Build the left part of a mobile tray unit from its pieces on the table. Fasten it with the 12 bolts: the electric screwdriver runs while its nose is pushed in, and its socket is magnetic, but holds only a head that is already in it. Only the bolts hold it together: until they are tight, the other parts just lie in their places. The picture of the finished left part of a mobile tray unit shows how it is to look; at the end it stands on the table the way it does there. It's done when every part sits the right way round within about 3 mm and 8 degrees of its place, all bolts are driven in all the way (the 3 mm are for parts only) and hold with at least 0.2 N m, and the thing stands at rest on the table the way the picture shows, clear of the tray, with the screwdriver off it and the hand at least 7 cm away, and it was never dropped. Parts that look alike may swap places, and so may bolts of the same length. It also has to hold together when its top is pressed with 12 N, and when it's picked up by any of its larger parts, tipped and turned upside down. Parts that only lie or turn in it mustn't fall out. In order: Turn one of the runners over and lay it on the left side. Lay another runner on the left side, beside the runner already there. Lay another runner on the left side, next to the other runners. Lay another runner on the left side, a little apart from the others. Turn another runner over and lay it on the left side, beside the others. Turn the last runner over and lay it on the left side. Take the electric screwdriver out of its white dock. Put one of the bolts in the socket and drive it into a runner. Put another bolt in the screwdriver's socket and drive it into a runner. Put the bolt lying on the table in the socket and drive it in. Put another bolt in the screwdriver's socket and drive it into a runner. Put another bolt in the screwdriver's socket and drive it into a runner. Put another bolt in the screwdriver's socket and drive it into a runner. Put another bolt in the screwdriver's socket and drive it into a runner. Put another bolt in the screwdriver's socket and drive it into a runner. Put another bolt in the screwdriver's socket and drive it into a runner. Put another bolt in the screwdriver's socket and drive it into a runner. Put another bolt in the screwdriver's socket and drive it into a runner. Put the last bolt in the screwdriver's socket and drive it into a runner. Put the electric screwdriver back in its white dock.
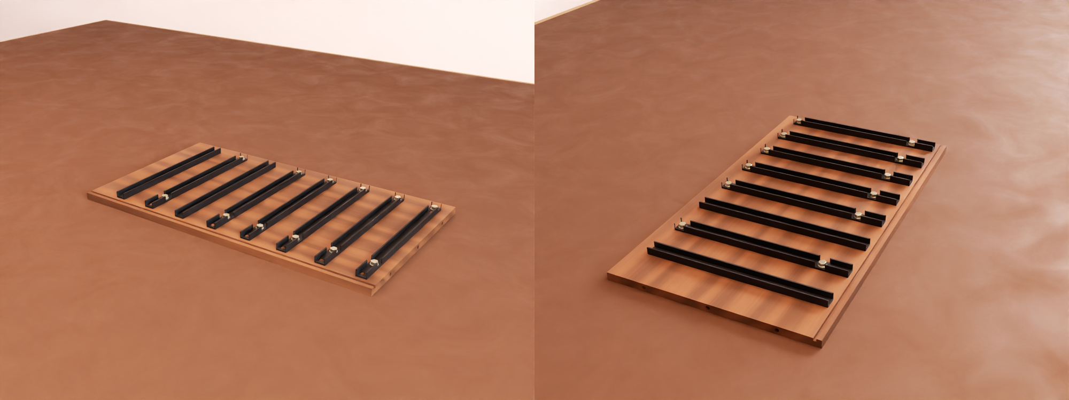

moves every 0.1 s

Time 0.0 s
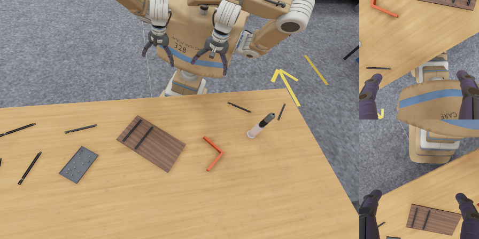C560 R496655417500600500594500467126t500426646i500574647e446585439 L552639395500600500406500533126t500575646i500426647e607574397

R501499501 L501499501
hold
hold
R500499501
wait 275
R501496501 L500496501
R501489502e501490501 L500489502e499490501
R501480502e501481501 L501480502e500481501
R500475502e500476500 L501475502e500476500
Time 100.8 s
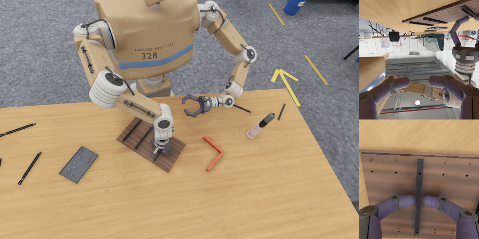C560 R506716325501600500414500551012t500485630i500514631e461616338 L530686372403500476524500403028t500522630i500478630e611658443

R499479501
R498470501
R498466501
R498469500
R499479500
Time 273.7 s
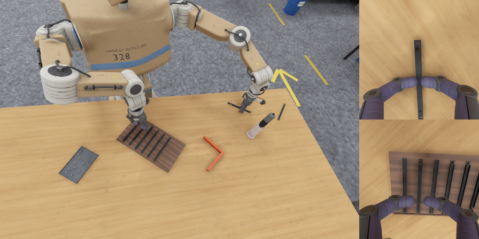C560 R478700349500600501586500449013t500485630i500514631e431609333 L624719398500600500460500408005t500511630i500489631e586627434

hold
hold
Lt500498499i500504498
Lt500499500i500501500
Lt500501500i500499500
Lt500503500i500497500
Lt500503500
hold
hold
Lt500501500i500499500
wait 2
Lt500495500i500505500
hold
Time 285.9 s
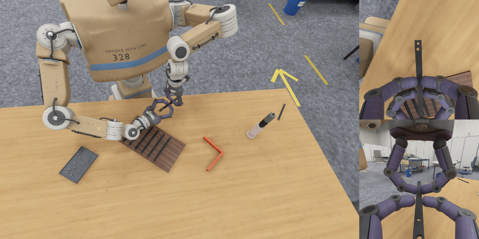C560 R513684374571500570570500429008t500487630i500511631e407663335 L516685378500600500570500429004t500511630i500490630e555594409

Rt500504500i500501500
Rt500500499i500498499
Rt500503497i500492495
Rt500506495i500486492
Rt500508495i500485491
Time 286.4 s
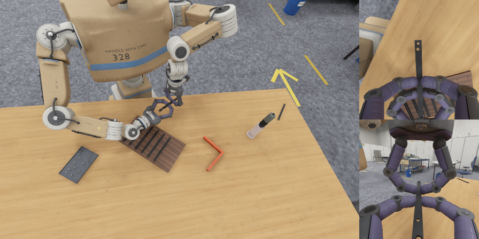C560 R513684374571500570570500429005t500488629i500509630e407663335 L516685378500600500570500429004t500511630i500490630e555594409

Rt500508496
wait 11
Rt500509495i500484491 Lt500496498i500506497
Rt500512493i500480487 Lt500498499i500503499
Rt500512492i500480486 Lt500501500i500499500
Rt500513492i500479486 Lt500503500i500497500
Lt500506500i500495500
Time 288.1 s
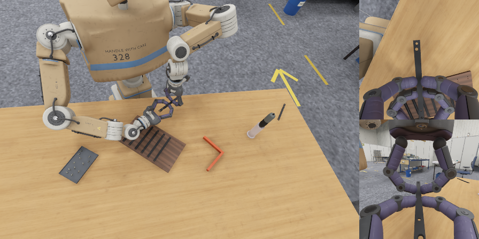C560 R513684374571500570570500429004t500489629i500510630e407663335 L517685378500600500570500429006t500511630i500489630e555594409

Lt500509501i500489500
Ri500479485 Li500492500
Lt500504500
hold
Lt500501500
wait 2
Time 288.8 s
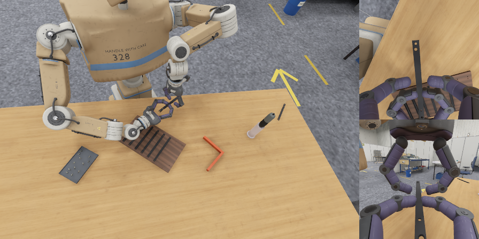C560 R513684374571500570570500429004t500489629i500509630e407663335 L517685378500600500570500429025t500521630i500480631e555594409

hold
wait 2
R500499502496500496500
R499499502490500491500
R500499501483500485500
R500499501477500479500
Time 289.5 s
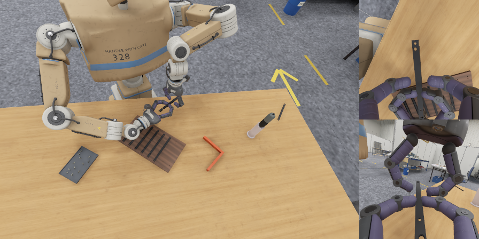C560 R513684374571500570568477431004t500489629i500509630e407662335 L516685378500600500570500429025t500521630i500480631e555594409

R500499501470500473500
R500498501464500468500
R500498501461500465500e505489495
R500499502459500463500
R499499502458500462500
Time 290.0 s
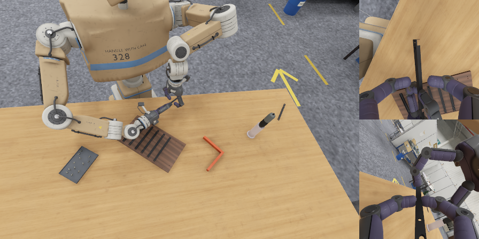C560 R513684374571500570530409470004t500489629i500509630e409658333 L517685378500600500570500429025t500521630i500480631e555594409

R499499501459500463500
R499499501459500463500
R500499502459500463500i500478485e508490496
R500499501459500463500
R500499501458500463500
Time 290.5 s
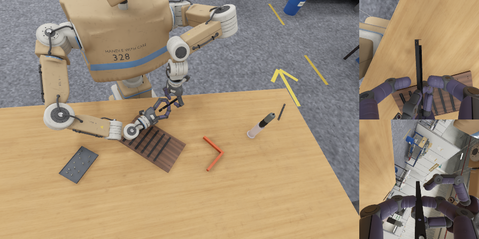C560 R513684375571500570463415538004t500489630i500509631e411653331 L517685378500600500570500429025t500521630i500480631e555594409

R499499501460500464500
R499498502460500464500
R500498501464500468500
R500498501469500472500e509493500
R500499501477500479500
